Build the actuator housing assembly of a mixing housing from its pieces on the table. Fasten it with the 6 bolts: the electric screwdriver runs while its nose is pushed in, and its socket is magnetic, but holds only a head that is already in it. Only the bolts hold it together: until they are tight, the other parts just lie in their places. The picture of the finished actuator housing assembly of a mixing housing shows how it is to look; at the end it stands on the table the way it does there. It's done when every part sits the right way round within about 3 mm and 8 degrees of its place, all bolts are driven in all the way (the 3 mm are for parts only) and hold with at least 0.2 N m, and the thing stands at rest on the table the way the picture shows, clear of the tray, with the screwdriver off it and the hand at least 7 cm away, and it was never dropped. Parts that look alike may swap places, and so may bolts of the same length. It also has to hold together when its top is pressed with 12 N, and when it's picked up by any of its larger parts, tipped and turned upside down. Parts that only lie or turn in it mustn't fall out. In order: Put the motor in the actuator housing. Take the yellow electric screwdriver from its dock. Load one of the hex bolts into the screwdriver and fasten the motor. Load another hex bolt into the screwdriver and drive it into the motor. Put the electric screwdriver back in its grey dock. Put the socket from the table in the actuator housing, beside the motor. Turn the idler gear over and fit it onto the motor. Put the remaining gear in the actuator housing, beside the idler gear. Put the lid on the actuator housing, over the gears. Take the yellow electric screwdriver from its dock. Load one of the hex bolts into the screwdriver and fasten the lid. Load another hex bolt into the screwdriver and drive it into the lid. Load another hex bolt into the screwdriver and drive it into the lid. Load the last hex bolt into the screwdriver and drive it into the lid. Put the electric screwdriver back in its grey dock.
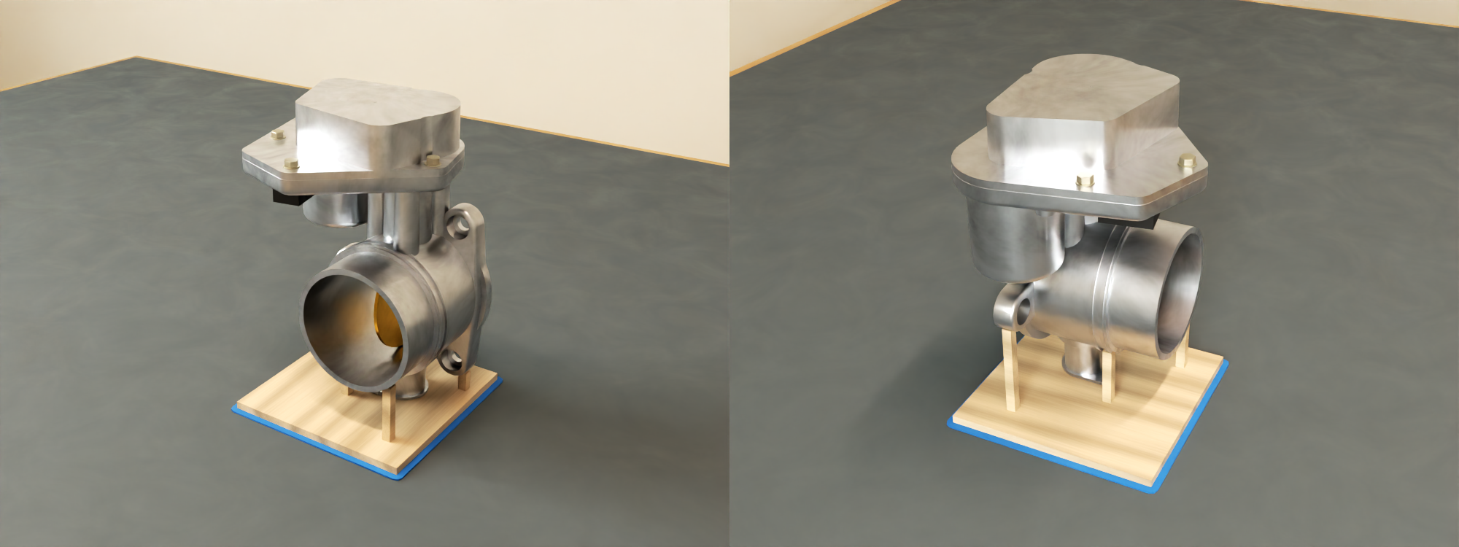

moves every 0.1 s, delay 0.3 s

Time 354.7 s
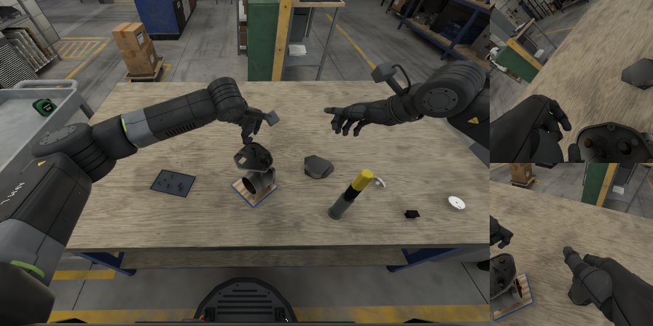C551 R554585344447583484509525596000t564596580i523580605m505584611r487578606l468569591e627557268 L503604365501600500454501411010t518471606i517435608m507456574r490460566l479461560e419565313 E500550

R468481498471520541500e499508498
R473478503468522542500
R480476509464524543500
R488477515460525545500e499509497
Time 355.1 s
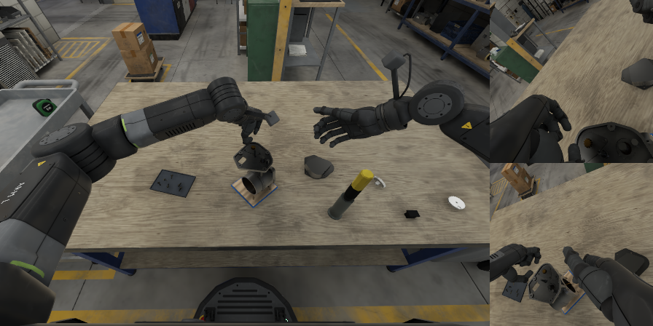C551 R539580341410538481508559580000t564596580i523580605m505584611r487578606l468569591e627560268 L503604365501600500454501411010t518471606i517435608m507456574r490460566l479461560e419565313 E500550

R497478522457526546500
R507483528454527546500
R515490531450527547500
R523497535449527547500e500508496
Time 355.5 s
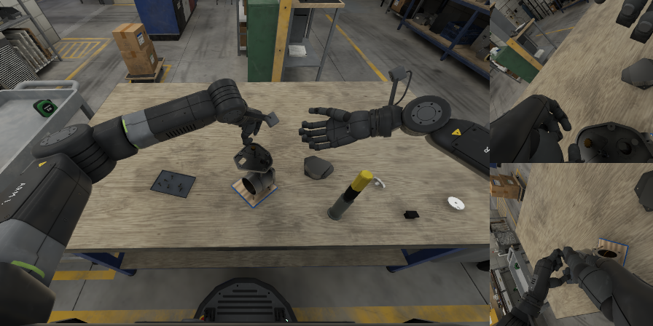C551 R534569348403477510483590541000t564596580i523580605m505584611r487578606l468569591e627563267 L503605365501600500454501411010t518471606i517435608m507456574r490460566l479461560e419565313 E500550

R527500536450528548500
R529496535455528547500
R527484531462528546500
R522472523471526540500
